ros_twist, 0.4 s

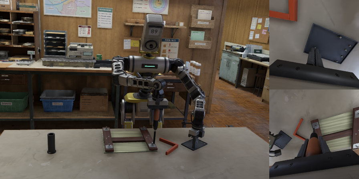R 547 -29 952, 0 1 -100, 0 -100 -1, 34. L 548 227 775, 0 0 -100, -65 76 0, 2. Base. Camera 1874 -374 1515, -95 15 -28, 14 99 6

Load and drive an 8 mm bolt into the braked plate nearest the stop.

right_twist: {linear: {x: 0.000, y: 0.001, z: -0.014}, angular: {x: 0.00, y: 0.00, z: 0.00}}
right_gripper: {position: 0.025}
left_twist: {linear: {x: -0.030, y: -0.007, z: 0.046}, angular: {x: -0.04, y: -0.01, z: 0.08}}
left_gripper: {position: 0.000}
cmd_vel: {linear: {x: 0.000, y: 0.000}, angular: {z: 0.000}}
